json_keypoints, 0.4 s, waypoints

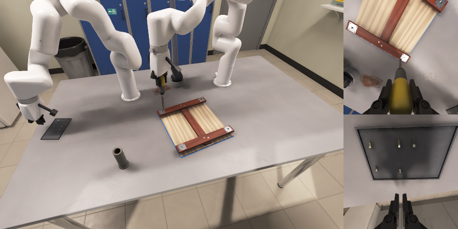R 231 -804 59, -6 -23 -97, 97 -25 0, 7. L 278 -145 233, -1 -1 -100, 67 -74 0, 34. Camera 940 -231 658, -69 14 -71, 22 98 -2
{"right": {"points": [238.3, -775.7, 175.9, 217.6, -800.4, 59.5, 243.6, -807.2, 59.4]}, "left": {"points": [278.7, -144.4, 352.9, 296.3, -165.2, 232.9, 259.8, -125.1, 232.8]}}

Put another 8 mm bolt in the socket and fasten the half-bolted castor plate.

{"right": {"points": [239.5, -770.4, 174.0, 218.2, -794.4, 57.6, 245.7, -801.5, 57.4]}, "left": {"points": [278.8, -144.0, 352.9, 284.7, -152.4, 232.9, 271.2, -137.6, 232.9]}}
